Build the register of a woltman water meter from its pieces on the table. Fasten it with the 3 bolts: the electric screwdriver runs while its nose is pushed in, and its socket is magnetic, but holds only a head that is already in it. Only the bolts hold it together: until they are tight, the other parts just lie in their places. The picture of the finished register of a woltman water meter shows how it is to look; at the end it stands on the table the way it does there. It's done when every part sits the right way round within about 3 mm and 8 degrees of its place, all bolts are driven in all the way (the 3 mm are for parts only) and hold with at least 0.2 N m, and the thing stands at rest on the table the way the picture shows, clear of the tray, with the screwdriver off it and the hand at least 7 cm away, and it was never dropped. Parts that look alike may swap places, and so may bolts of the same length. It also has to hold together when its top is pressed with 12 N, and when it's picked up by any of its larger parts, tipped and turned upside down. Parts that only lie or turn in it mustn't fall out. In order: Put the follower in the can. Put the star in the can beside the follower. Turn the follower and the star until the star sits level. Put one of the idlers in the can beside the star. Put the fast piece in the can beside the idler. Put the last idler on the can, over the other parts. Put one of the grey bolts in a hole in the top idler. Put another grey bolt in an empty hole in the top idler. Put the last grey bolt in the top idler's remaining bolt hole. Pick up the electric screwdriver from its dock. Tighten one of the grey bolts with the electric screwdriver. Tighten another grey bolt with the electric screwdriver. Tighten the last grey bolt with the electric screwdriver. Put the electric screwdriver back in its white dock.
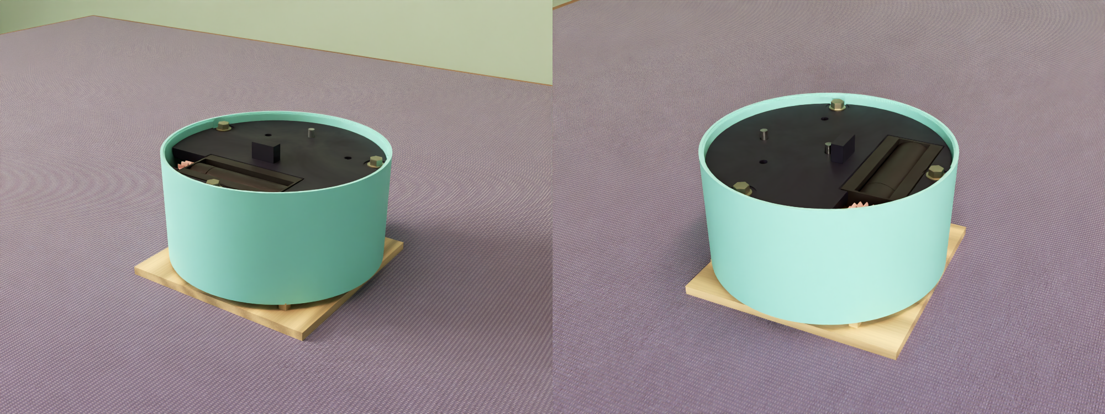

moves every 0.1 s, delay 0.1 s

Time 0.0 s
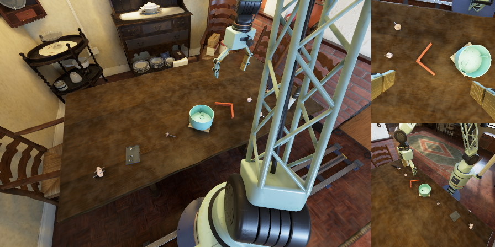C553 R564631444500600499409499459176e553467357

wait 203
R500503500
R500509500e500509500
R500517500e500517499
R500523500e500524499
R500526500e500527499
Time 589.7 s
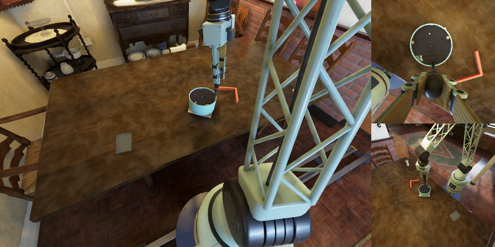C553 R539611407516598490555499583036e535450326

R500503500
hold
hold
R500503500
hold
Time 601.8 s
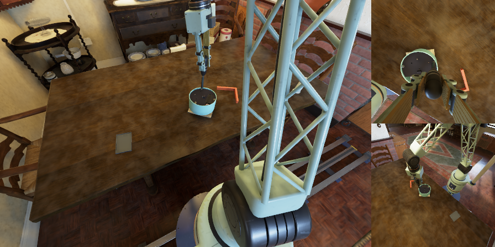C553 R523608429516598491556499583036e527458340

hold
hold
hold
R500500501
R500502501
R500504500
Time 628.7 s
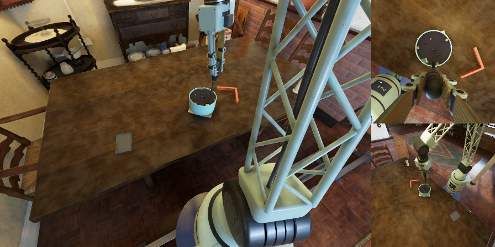C553 R537599406513598486568501573036e536448320

R552491515499511497500
R553493514499510498500
R553494514499510498500
R553493515499510497500
R552492517500509497500
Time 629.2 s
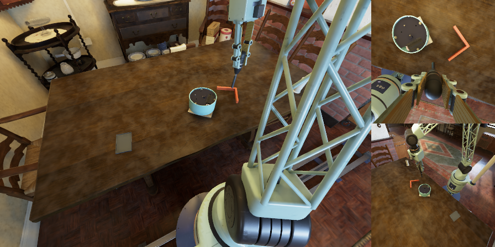C553 R565594414510598481581503558036e548451327

R552493517500509497500
R553494515500509498500
R552494515500509498500
R550494514499508498500
R549496514500508498500
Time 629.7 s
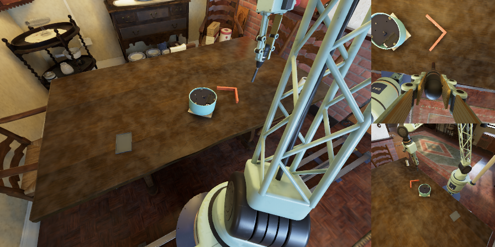C553 R593590422507597479591503542036e561456336

R551500515500508498500
R551500515500508498500
R551500516500507498500
R553501516500507498500
R554503516501507498500
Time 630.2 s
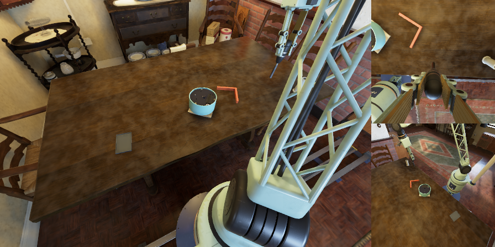C553 R620589430504597476596503528036e576465347

R553504514501506498500
R552503513501506498500
R552503513501506498500
R552504515502506498500
R553505517502505498500
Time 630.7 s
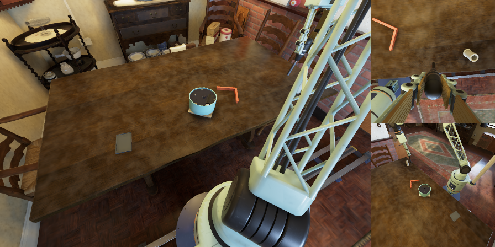C553 R648590437501597476599503515036e593477356

R554506518502505497500
R553508516502505497500
R549508514502505497500
R543511513503504497500
R535514512503503497500
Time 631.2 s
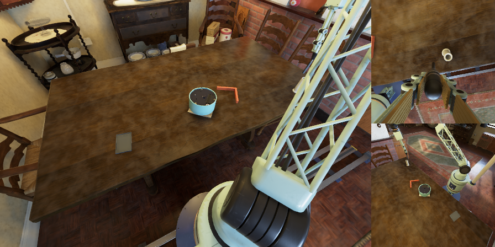C553 R676594446499598479600502505036e611494366

R525515509
R516514506
R507510503501500498500
R502506502
R499501501
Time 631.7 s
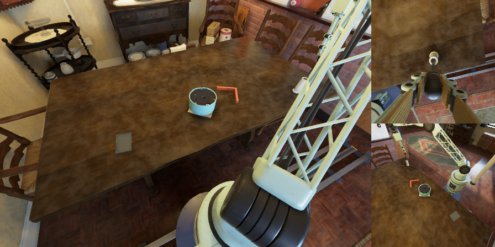C553 R688601449501598481600500502036e619504369

R499500500
hold
hold
hold
hold
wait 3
